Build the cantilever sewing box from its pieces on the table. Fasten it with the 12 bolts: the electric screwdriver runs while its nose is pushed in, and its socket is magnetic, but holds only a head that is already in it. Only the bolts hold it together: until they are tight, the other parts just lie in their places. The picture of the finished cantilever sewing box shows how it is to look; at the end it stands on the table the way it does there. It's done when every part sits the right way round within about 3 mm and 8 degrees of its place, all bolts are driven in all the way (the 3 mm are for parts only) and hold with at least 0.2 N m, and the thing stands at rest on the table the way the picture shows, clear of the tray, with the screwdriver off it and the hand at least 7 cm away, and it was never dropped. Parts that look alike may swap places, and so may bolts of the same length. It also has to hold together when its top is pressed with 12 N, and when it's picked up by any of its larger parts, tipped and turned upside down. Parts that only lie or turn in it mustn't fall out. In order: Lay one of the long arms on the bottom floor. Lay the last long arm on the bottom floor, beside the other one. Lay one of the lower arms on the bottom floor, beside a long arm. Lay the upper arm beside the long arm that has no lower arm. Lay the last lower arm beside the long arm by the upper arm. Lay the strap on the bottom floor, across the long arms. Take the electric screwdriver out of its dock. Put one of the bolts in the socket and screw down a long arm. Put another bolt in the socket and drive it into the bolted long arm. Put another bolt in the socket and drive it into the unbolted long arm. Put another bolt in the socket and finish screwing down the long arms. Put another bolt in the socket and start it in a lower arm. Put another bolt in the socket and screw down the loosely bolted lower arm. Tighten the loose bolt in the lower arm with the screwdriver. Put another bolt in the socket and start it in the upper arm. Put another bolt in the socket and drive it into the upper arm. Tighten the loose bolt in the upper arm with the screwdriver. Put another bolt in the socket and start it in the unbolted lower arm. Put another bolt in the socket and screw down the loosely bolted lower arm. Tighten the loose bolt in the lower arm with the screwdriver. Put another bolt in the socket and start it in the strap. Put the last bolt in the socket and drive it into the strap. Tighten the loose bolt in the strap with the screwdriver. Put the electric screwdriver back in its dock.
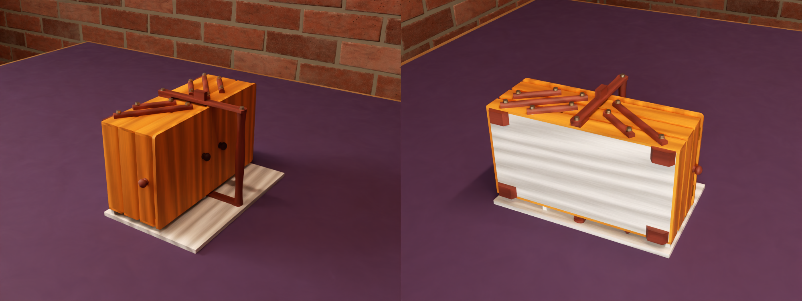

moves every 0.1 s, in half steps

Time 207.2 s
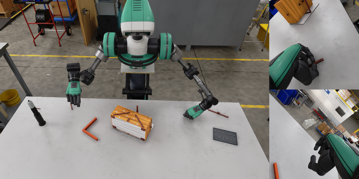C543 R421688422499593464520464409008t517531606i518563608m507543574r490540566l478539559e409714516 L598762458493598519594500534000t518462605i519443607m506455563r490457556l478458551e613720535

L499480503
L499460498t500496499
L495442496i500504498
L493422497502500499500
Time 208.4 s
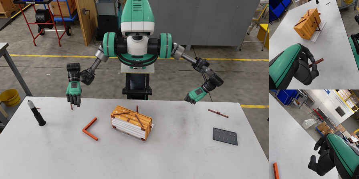C543 R421687422499593464520464409008t517531606i518563608m507543574r490540566l478539559e409714516 L589714455496597522593496536000t518462606i519444607m506455563r490457556l478458551e625698526

L416460467502498499500
L407480463502498499500
L404492463502496499500t501495497
L403498461502496499500
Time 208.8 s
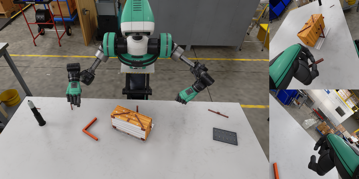C543 R421688422499593464520465409008t517531606i518563608m507543574r490540566l478539559e409714516 L571709447497597524592494538000t518462606i519444607m506455563r490457556l478458551e617700513

L403500461
L401500462500498500500
L401500462502498499500
L401500462501496497500
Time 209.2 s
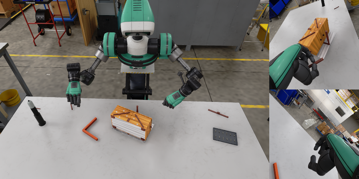C543 R421688422499593464520465409008t517531606i518563608m507543574r490540566l478539559e409714516 L551709439497597525592492539000t518462606i519443607m506455563r490457556l478458551e605701500

L401498462
L402498464500498500500
L404498463500498500500
L404500463500496500500
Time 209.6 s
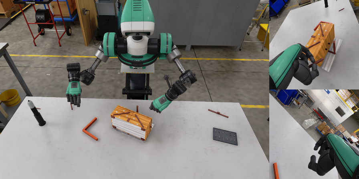C543 R421688422499593464520465409008t517531606i518563608m507543574r490540566l478539559e409714516 L530709431498596527591490541000t518462606i519443607m506455563r490457556l478458551e591699490

L403500461500496500500
L403504461502498499500
L404508463501498497500i501504499
L417522469
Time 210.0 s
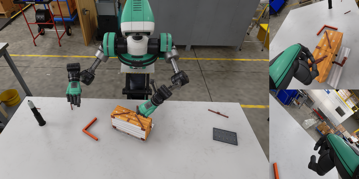C543 R421688422499593464520465409008t517531606i518563608m507543574r490540566l478539559e409714516 L510709423500596528590488542000t518462606i519443607m506455563r490457556l478458551e574694482

L438538475500496500500
L462546484
L483546492
L494542499
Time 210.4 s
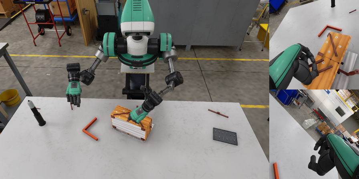C543 R421688422499593464520465409008t517531606i518563608m507543574r490540566l478539559e409714516 L501717419500596529589488543000t518462606i519444608m506455563r490457556l478458551e566694481

L500534500t500495498
L502520499
L502510499
Li500505497
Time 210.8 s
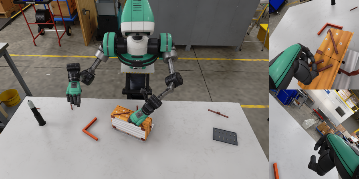C543 R421688422499593464520465409008t517531606i518563608m507543574r490540566l478539559e409714516 L501722419499596528589488543000t518462606i519443608m506455563r490457556l478458551e566696482

hold
hold
hold
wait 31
L498502501502500499500
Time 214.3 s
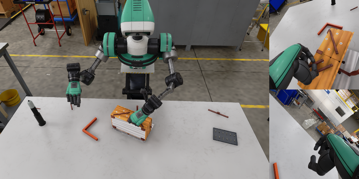C543 R421688422499593464520465409008t517531606i518563608m507543574r490540566l478539559e409714516 L501722419499596528589488544000t518462606i518444608m506455563r490457556l478458551e566696482

L498508501506500501500
L498512501509500504500
L500512500
L500506500
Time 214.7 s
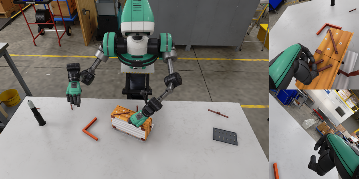C543 R421688422499593464520465409008t517531606i518563608m507543574r490540566l478539559e409714516 L500724419498594533589487543000t518462606i518444608m506455563r490457556l478458551e565696482

hold
hold
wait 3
Lt501496498
Lt500498499i500502499
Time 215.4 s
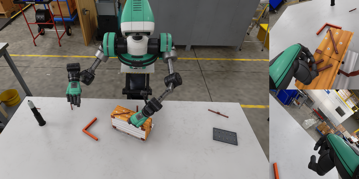C543 R421688422499593464520465409008t517531606i518563608m507543574r490540566l478539559e409714516 L500725419498595533589487543000t518462606i518444608m506455563r490457556l478458551e565696482

Lt500501500i500499500
hold
Lt500502500i500498500
Lt500503500i500497500m500501503r500501502l500501502
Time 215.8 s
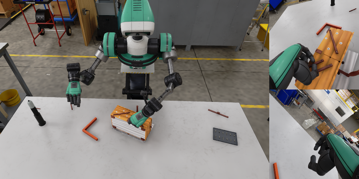C543 R421688422499593464520465409008t517531606i518563608m507543574r490540566l478539559e409714516 L500725419498595533589487543000t518463606i518442608m506455563r490457556l478458551e565696482

Lt500503500m500501506r500501503l500501503
Lr500502507l501502506
Lm500500506l500501504
L500498500m500500506r500501503
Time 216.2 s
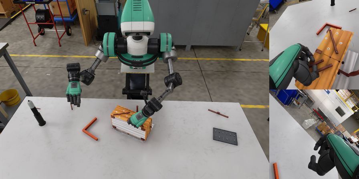C543 R421688422499593464520465409008t517531606i518563608m507543574r490540566l478539559e409714516 L500725419498595533589487543003t518466606i518440608m506456569r490460562l479460556e565696482

L500496500r500500502l500500502
L500492500m500500502r500500502
L500488500m500500501
L500488500r500500502l500500502
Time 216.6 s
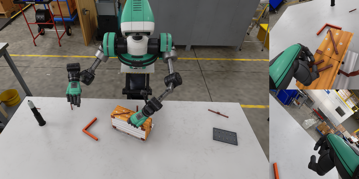C543 R421688422499593464520465409008t517531606i518563608m507543574r490540566l478539559e409714516 L500723419498595532589487543003t518466606i518440608m506456573r490460564l478461558e565695482

hold
hold
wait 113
R501496502 L500498500
R500486500 L500486500
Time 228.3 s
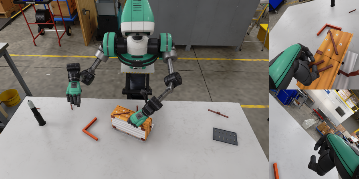C543 R421687422499593464520465409008t517531606i518563608m507543574r490540566l478539559e409714516 L500723419498595533589487543003t518466606i518440608m506456574r490460566l478461560e565695482

R499476503 L501474502e504484495
R491482512502506499500 L508460502498498501500
R484498527503514498500 L523454500494494501500t500501500i499499500
R471530541506526494500 L553456498488484503500
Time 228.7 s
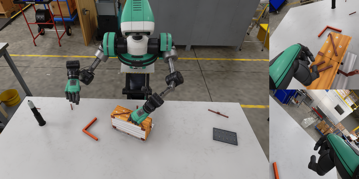C543 R419685424498594465515466407008t517531606i518563608m507543574r490540566l478539559e408713516 L502716419497595531589489545003t518466606i518440608m506456574r490460566l478461560e567693481

R464554553509534492500 L578460497482474504500t500502500i500498500
R461568559511536491500 L596464495479470504500
R460570560511538491500e507546561 L601462496477470505500t500502500i500498500
R458570561510538489500 L602462494477470505500
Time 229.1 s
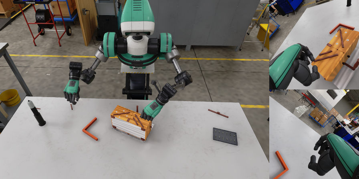C543 R411698436496596471489471405008t517531606i518563608m507543574r490540566l478539559e408722528 L520708418489598514578499563006t517468606i518438608m506456574r490460566l478461560e585698487

R458572561511538491500 L600464495479470504500
R458572561511538491500 L598466496478470502500t500501500
R457572560510538489500 L597466497478468502500
R457572560509538488500 L597464494477468500500
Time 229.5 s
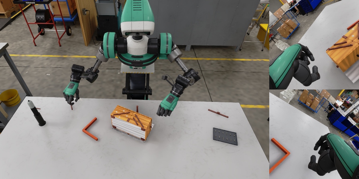C543 R402712449497598478462479410008t517531606i518563608m507543574r490540566l478539559e411730541 L541700416486599495562513577008t517469606i518437608m506456574r490460566l478461560e601700497

R457572560507538489500 L597462494477470498500
R457570560507538489500 L597464494478470495500e559486546
R455570561504538488500 L595466493478470495500
R456570562503538486500 L590468494478472495500
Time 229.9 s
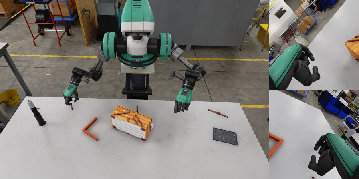C543 R393727461501598482437487423008t517531606i518563608m507543574r490540566l478539559e418736554 L561693414491597476544525586008t517470606i518437608m506456574r490460566l478461560e613698506

R459570563502538487500 L580470496481474495500
R459570563502538487500 L559478497486480497500
R456570562502538487500 L538486497490488499500
R457570560503536486500 L520494497494494499500
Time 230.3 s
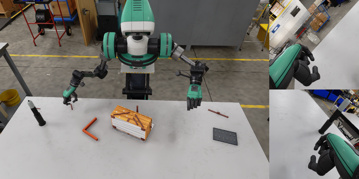C543 R384742474506598482418494443008t517531606i518563608m507543574r490540566l478539559e427740565 L575688413497593465532534588008t517470606i518437608m506456574r490460566l478461560e619696513

R458568554503534489500
R468558543502526492500e517498534
R480548529501518494500e497492537
R490536514
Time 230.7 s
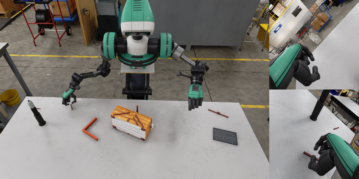C543 R378754483509598482409501460008t517531606i518563608m507543574r490540566l478539559e431740572 L575688412498593464531535588008t517470606i518437608m506456574r490460566l478461560e619696513

R498530504
R500516500
hold
hold
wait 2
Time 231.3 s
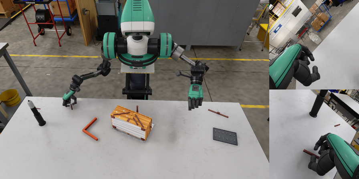C543 R377758484509598482408501460008t517531606i518563608m507543574r490540566l478539559e432740574 L575688412498593464531535588008t517470606i518437608m506456574r490460566l478461560e619696513

hold
R500500500
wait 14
R502506499500502500500
R502512499
R502514499e499496510
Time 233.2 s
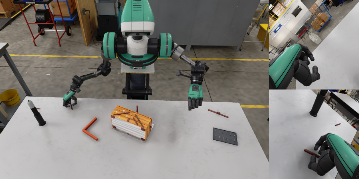C543 R377760483509598482408501461008t517531606i518563608m507543574r490540566l478539559e433740574 L575688412498593464531535588008t517470606i518437608m506456574r490460566l478461560e619696513

R500514500e491492515
R498512501
R498512501
R500506500
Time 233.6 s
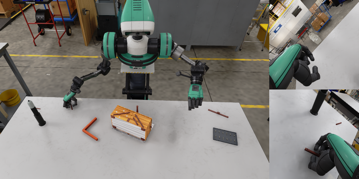C543 R377762483509598482408501461008t517531606i518563607m507543574r490540566l478539559e432739576 L575688413498593464531535588008t517470606i518437608m506456574r490460566l478461560e619696513

hold
Rt500500501i499500501
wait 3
Rt500503500i500497500
Rt500502499i500498499r500500499
Rt501505498i501496498m500500497r500500497l501501498
Ri501496499
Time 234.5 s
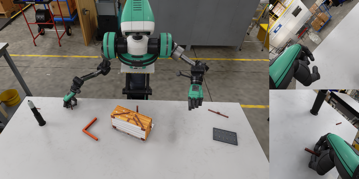C543 R377762483509598482408501461004t518534605i518561606m507543573r490540565l479539559e432739576 L575688412498593464531535588008t517470606i518437608m506456574r490460566l478461560e619696513

Rm500500497r500500497l501501497
Rt500502500m500500497r500500497
Rt500502500i500498500m500500497r500500497l500500498
Rm500500497r500500497l500500498
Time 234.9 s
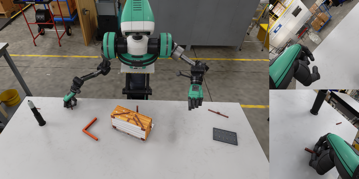C543 R377762483509598482408501461000t518537604i519557606m507544569r490540561l479540556e432739576 L575688412498593464531535588008t517470606i518437608m506456574r490460566l478461560e619696513

Rt500502500i500498500m500500497r500500497l500500498
Rm500500497l500501498
Ri500497500m500500497r500501497l500501498
Rt500502499l500501498
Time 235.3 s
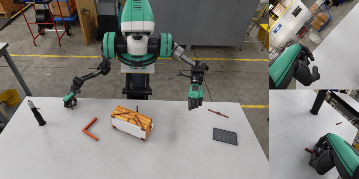C543 R377762483509598482408501461000t518538605i519557606m507544565r490540558l479541553e432739576 L575688412498593464531535588008t517470606i518437608m506456574r490460566l478461560e619696513

Rt500503499m500501498
Rr500501499l500501499
Rm500501499
Ri501497499r500502499
hold
hold
hold
Rr499500500
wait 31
R500500500
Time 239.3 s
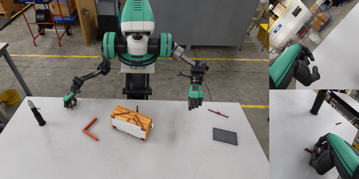C543 R377762483509598482408501461000t518538605i519557607m507545563r490543556l478542551e432739576 L575688413498593464531535588008t517470606i518437608m506456574r490460566l478461560e619696513

R500488500
R502472499
R502452499498496501500t500504499i500496499
R503436498499490498500
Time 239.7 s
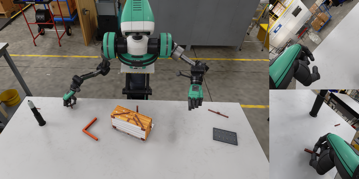C543 R377757483509598481408501461000t518538606i519557607m507545563r490543556l478542551e431739575 L575688412498593464531535588008t517470606i518437608m506456574r490460566l478461560e619696513

R506418494501482497500i500496498
R507404493501478497500t501505498
R509398492501476497500e439482470
R512394493501476497500
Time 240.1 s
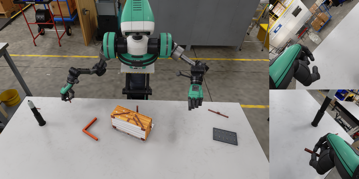C543 R379738482513598483415502448000t518538606i519557608m507545563r490543556l478542551e421736570 L575688412498593464531535588008t517470606i518437608m506456574r490460566l478461560e619696513

R512394493501474497500i501495498
R517396490501474497500
R532404483501472497500e433456459
R548418475501470497500e420440481
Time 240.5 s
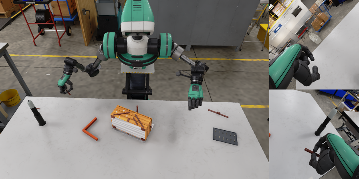C543 R382719480517598486424503435000t518538606i519556608m507545563r490543556l478542551e408730560 L575688412498593464531535588008t517470606i518437608m506456574r490460566l478461560e619696513

R567444464502470496500e422430499
R582470454501472494500e428428505
R592488451500474496500e446436496
R596500450500474496500
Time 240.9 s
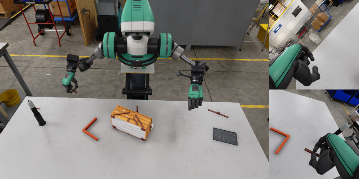C543 R400709472521597492441506419000t518538606i519556608m507545563r490543556l478542551e393715560 L575688413498593464531535588008t517470606i518437608m506456574r490460566l478461560e619696513

R597498447500474496500i501496497
R594500447500476496500
R592502448500476496500
R593502449500476496500
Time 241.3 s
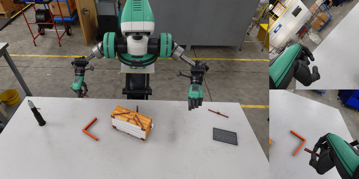C543 R419709462524597497457508410000t518538606i519556608m507545563r490543556l478542551e388708550 L575688412498593464531535588008t517470606i518437608m506456574r490460566l478461560e619696513

R593502449500476496500
R595502448500476496500
R594502447501476497500
R594500447501474497500
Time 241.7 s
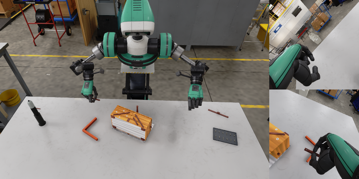C543 R438709452525597503473510404000t518538606i519556607m507545563r490543556l478542551e391706533 L575688412498593464531535588008t517470606i518437608m506456574r490460566l478461560e619696513

R597500447501474497500
R598500449500476496500
R598500449500476496500
R598502449501476497500
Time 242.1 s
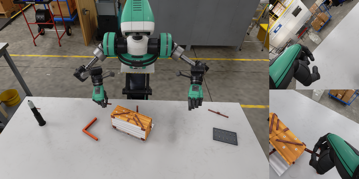C543 R457709442525596509490512401000t518538606i519556607m507545563r490543556l478542551e403708517 L575688412498593464531535588008t517470606i518437608m506456574r490460566l478461560e619696513

R600504448499474498500
R596508450499474498500
R579524461501476497500
R559540470501478497500
